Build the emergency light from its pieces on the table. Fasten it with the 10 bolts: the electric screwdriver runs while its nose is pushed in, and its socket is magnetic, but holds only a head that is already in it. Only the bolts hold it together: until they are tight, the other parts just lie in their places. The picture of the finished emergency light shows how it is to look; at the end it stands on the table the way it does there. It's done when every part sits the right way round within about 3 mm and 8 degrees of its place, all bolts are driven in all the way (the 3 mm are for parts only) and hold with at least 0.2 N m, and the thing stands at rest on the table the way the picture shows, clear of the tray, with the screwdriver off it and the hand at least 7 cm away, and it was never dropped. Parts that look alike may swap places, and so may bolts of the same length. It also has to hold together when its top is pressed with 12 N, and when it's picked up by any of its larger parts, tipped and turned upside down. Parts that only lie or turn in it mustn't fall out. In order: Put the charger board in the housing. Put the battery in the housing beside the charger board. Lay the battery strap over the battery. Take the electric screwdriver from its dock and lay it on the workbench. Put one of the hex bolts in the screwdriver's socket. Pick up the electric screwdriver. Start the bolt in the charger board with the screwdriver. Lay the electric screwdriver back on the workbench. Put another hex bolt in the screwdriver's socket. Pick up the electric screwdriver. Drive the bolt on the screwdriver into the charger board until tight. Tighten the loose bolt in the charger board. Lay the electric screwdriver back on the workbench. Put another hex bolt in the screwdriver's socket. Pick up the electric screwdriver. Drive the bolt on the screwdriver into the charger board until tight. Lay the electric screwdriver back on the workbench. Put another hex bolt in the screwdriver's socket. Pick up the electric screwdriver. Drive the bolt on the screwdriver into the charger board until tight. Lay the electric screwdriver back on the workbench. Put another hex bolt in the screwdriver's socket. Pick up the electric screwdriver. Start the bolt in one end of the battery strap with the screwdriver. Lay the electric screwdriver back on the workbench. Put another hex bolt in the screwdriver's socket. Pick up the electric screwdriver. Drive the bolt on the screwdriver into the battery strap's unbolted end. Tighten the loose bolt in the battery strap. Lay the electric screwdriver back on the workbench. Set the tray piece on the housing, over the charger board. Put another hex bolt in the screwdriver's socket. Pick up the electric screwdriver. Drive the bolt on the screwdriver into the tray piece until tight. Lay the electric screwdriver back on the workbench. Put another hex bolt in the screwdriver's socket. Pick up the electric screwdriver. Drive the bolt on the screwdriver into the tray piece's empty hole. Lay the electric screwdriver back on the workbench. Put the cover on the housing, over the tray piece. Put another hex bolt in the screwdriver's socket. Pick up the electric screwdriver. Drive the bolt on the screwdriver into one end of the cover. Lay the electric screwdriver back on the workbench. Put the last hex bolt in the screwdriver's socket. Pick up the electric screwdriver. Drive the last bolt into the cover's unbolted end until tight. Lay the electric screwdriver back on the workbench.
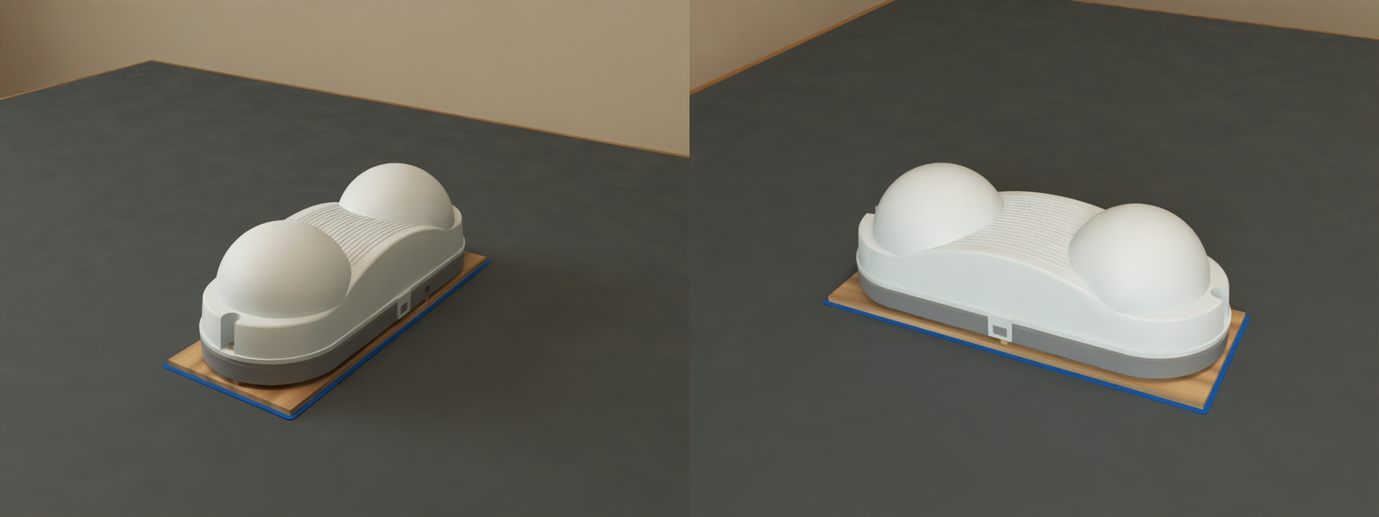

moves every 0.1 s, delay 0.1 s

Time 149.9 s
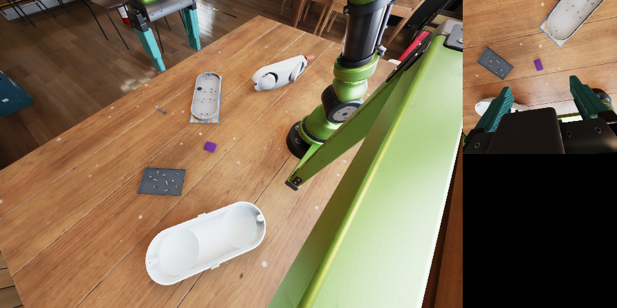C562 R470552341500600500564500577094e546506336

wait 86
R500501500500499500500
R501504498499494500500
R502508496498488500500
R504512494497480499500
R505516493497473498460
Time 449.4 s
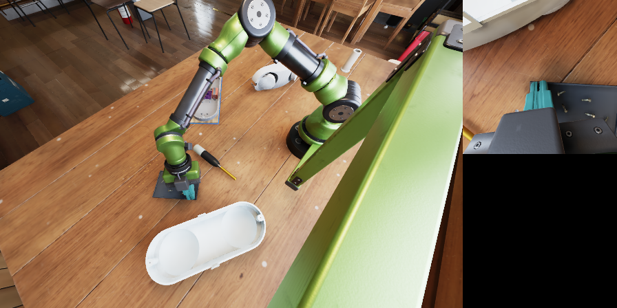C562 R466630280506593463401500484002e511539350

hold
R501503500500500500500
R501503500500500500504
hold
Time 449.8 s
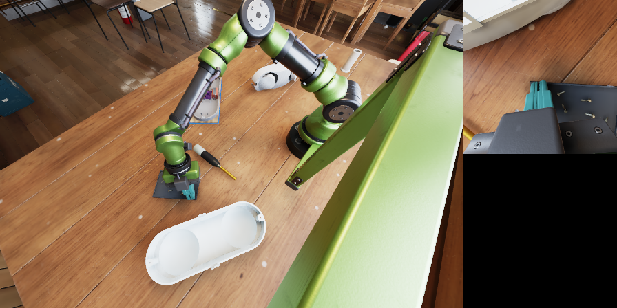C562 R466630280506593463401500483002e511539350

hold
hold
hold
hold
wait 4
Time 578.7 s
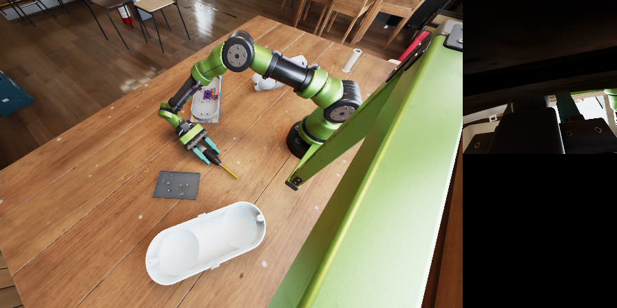C562 R483629315569545443564500577045e504554351

hold
hold
hold
hold
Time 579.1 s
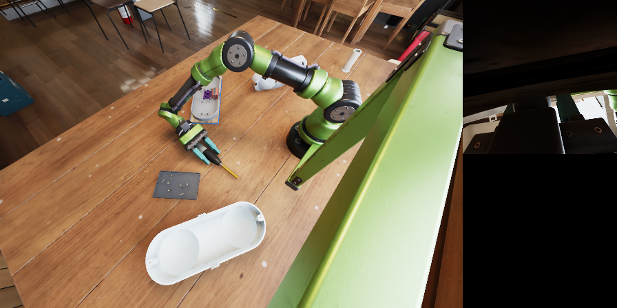C562 R483629315569545443564500577045e504554351

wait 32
R498505497
R496504499
R494502501
R491500504501501502500
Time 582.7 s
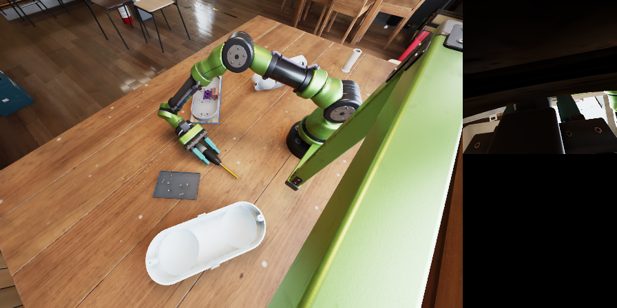C562 R483629315569545443564500577047e504554351

R489496507
R489492508
R490489507500500501500
R492483505499498503500
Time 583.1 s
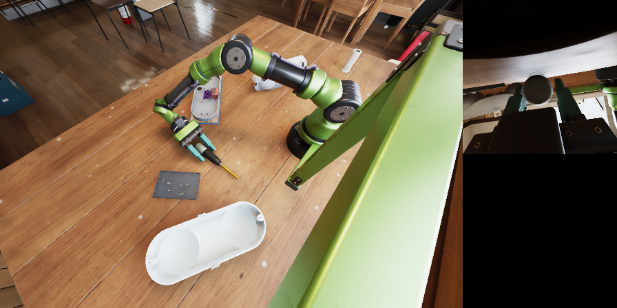C562 R479627317568546443565500576048e504556351

R493475503498495505500
R495466499497491508500
R497460495496488512461
R497459492494484516500
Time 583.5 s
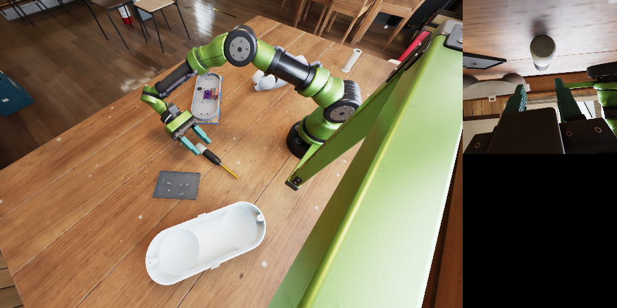C562 R476614318568552448556510582048e505551351

R496463489493480519500
R495470487492477521500
R494476487492476522500
R493481487492477523500
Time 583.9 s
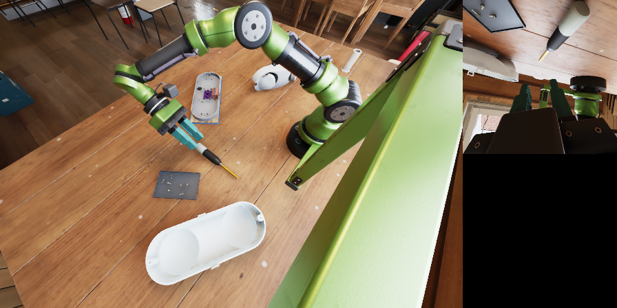C562 R474599313564567463521532593026e510539347

R493486486492477523500
R493491485491477523500
R493495485491477523500
R492499486492477523500
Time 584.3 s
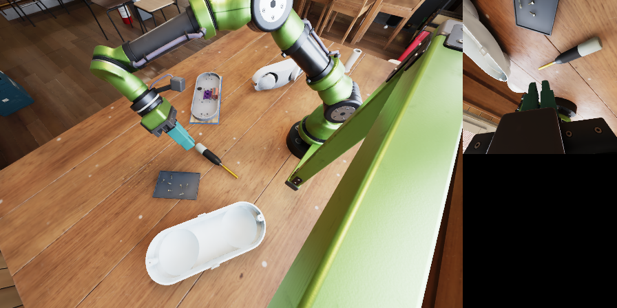C562 R471593307548583473474543587008e515531343

R491503485492477523500
R491507485492477522500
R491512485492477523500
R491517484491477523500
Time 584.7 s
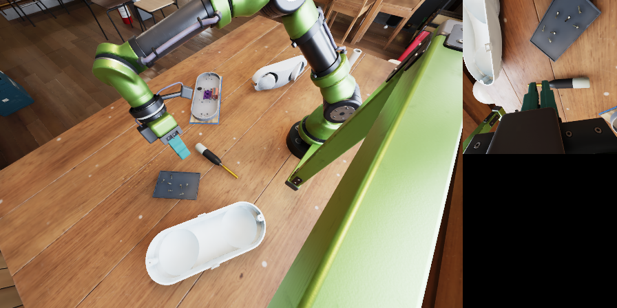C562 R467596300526593476432535564008e521524344

R491522484492478522500
R492528485492480521500
R493532486493482519500
R495531489495486515500
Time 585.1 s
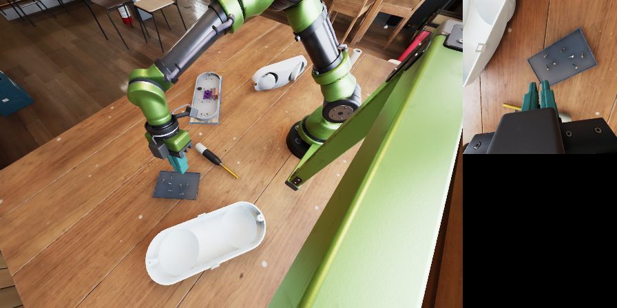C562 R463607293503595469407515534008e524523348

R497528492496490511500
R498525495497493507500
R499520497499496504500
R499514499500498502500
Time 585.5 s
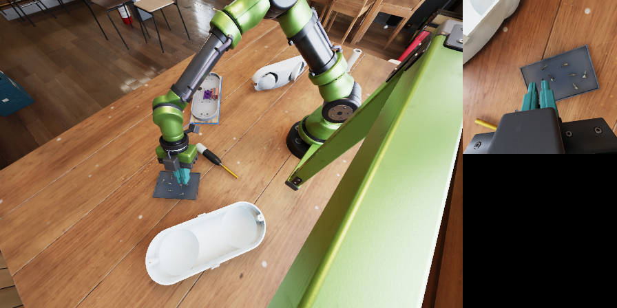C562 R462619290494593464402502520008e520527351

R499509499499499501500
hold
hold
hold
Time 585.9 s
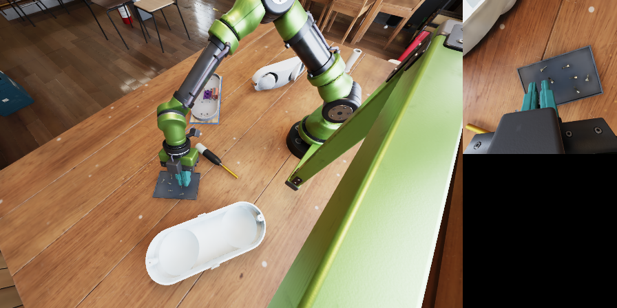C562 R462622289494593463402501519008e519529351

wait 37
R500501500500499501500
R500504498500496501500
R499508497500493500500
R499512495500490500500
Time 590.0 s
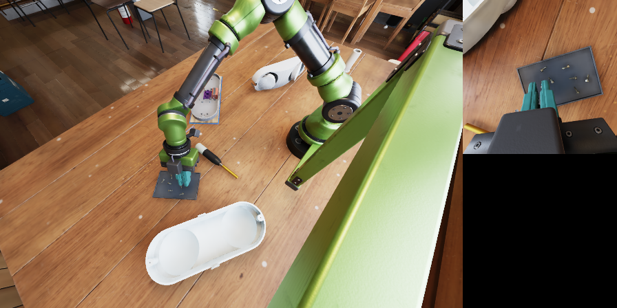C562 R462623289494593463401500516008e518529351

R499514494500489500500
R500513494500491500500
R500511495500494500500
R500507497
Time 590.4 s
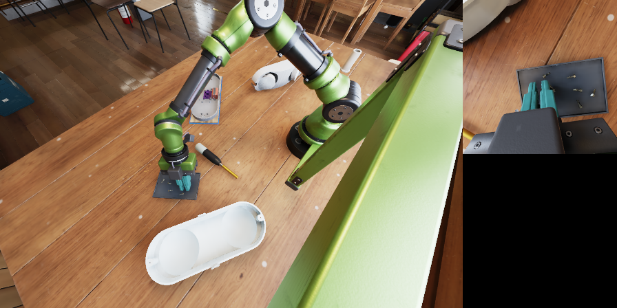C562 R462628287500593462400500501008e514535351

R500504498500499500500
hold
hold
R500502500500500500503
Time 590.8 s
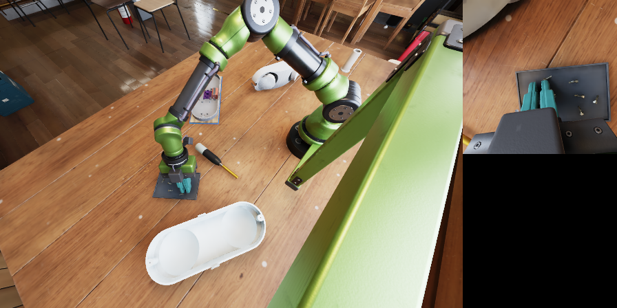C562 R461630286501593462400500498008e512537350

R500502500500500500503
R500502500500500500503
R500502500500500500503
R500502500500500500497
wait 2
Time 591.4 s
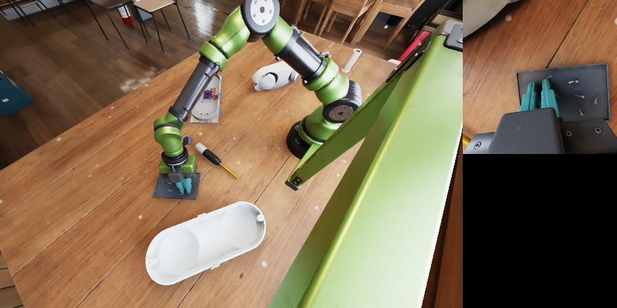C562 R461630286501593463400500498011e512537350

hold
R500502500500501500497
hold
R501502500500500500500
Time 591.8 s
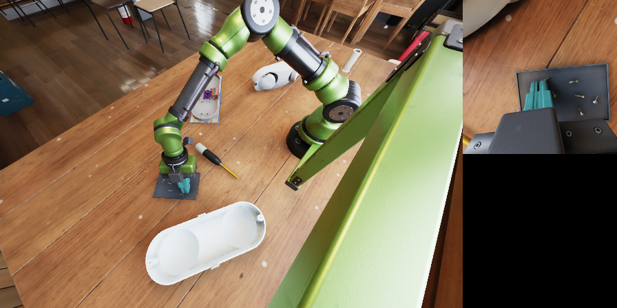C562 R461630286501593463400500499001e512537350

hold
hold
R500502500500500500504
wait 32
R500501500500500500490
R500500499
R500497499
R501492500
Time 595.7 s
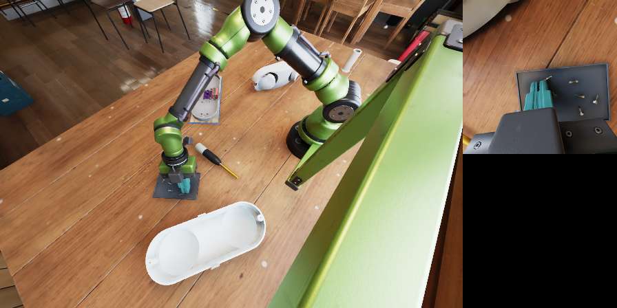C562 R461630286501593463400500498002e512537350

R503488500500499500500
R508488501501496501500
R514488502502493501500
R522489502504489501500
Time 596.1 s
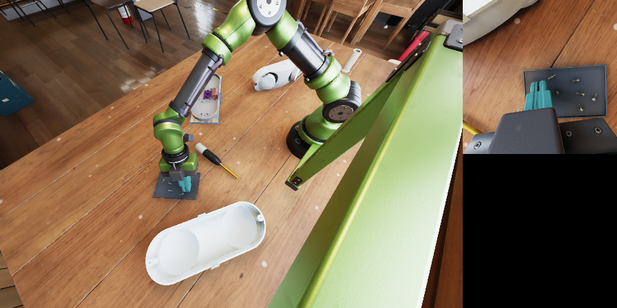C562 R464625286501593464400499494002e515534350

R532492502506484502500e513485502
R540495504506480503500
R544497505507478503500
R546500505508477503500
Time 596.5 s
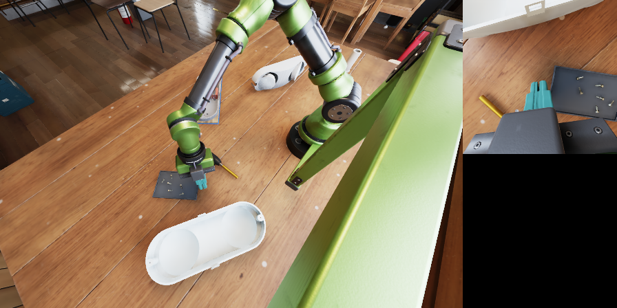C562 R479622287506596473405497469002e520527351

R547503506508477503500
R544507506507478503500
R541509506507480503500
R535509505506483502500
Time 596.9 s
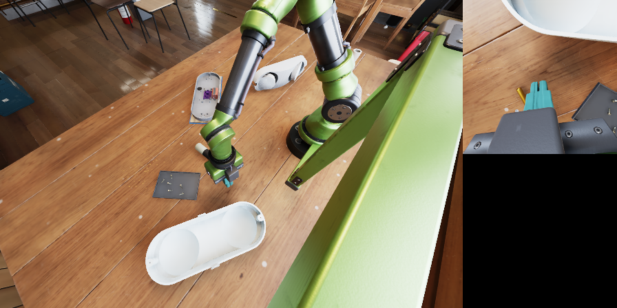C562 R499624290507599486421497438002e528519349

R527509504504486501500
R518507503503490501500
R511505501502494501500
R506503500
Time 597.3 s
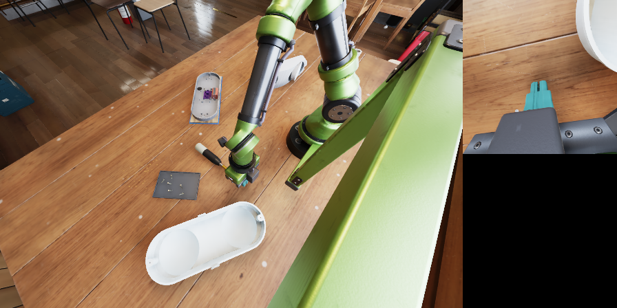C562 R510627291507600494435500424002e531516345

hold
hold
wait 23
R499500500
R497501501
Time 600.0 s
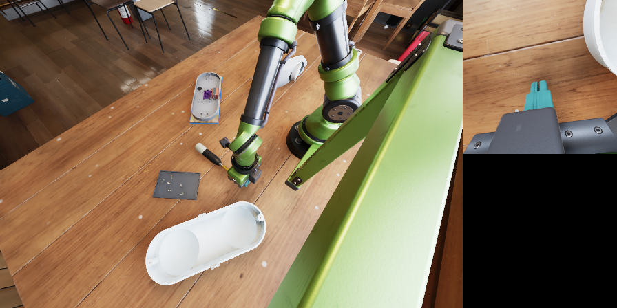C562 R511628291507600494435500424002e531516345

R496502503
R496502503500500499500
R496502503499500499500
R496501502498500498500
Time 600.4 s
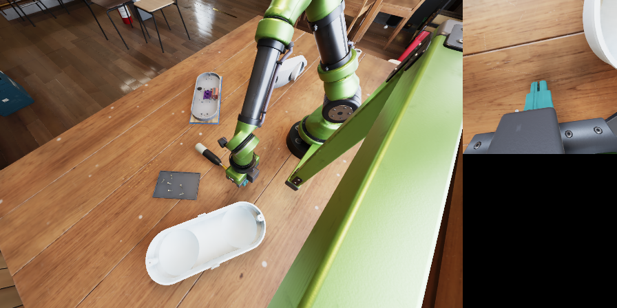C562 R509628292507600494436500424002e530516345

R498500501497500496500
R498500501496500495500
R498500501495500494500
R499500501494500493500
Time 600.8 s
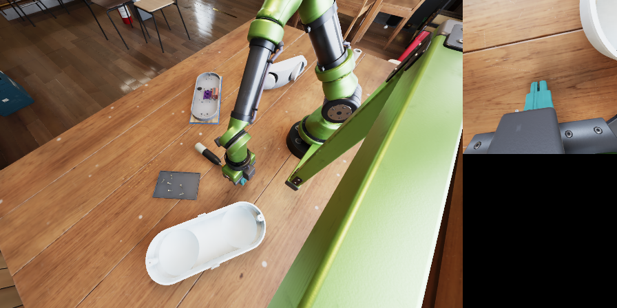C562 R508629293513599489435500424002e528519349

R498500500495500494500
R497500499496500496500
R496500498498500498500
R495500498499500499500
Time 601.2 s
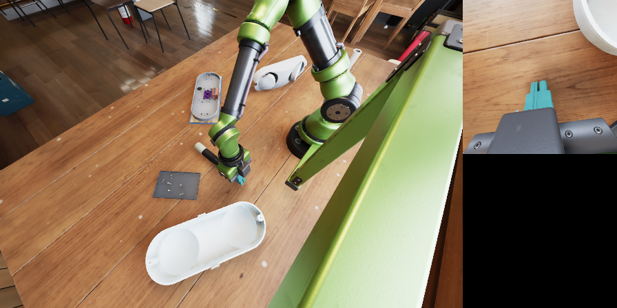C562 R508629293522596482435500424002e525524356

R495500498499500499500
R496500499499500499500
hold
R499500502500500500500
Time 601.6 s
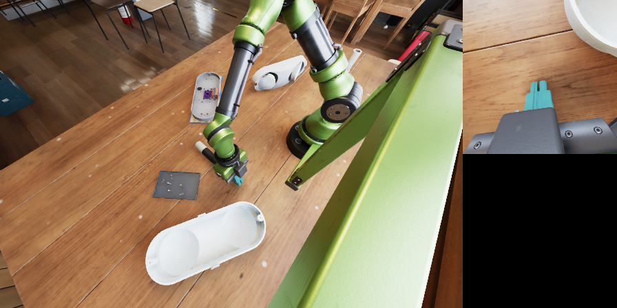C562 R506629292524595480435500424002e523526356

R500500504
R502501505
R503501505500500500500
R503500506499500499500
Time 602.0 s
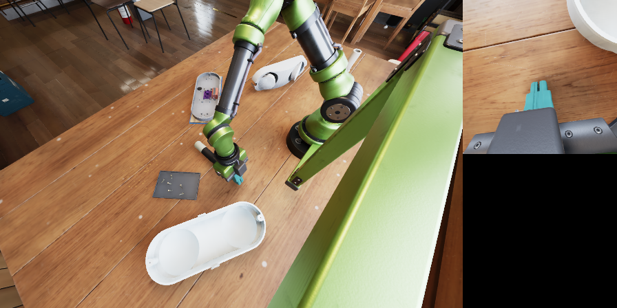C562 R506629293524595480436500424002e524526357

R502500506
R501500505499500498500
R500500503498500497500
R498499502497500497500
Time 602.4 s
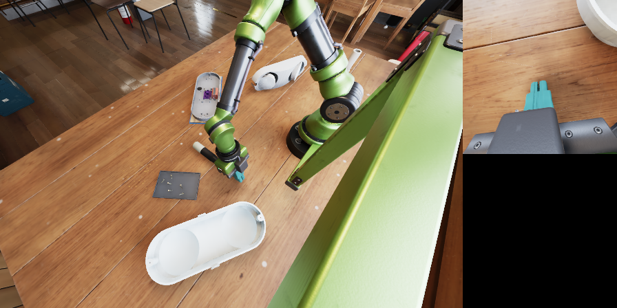C562 R507629295526594478436500423002e525526360

R498499501497500496500
R498498501496500495500
R499498501495500494500
R499498501495500495500
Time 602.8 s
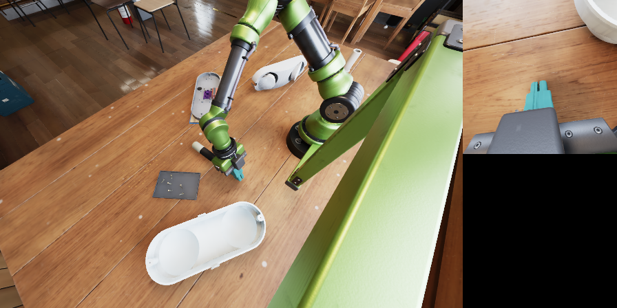C562 R507628296532591473436500423002e523530364

R499498500497500496500
R500499500499500498500
R501499500499500499500
R503498499
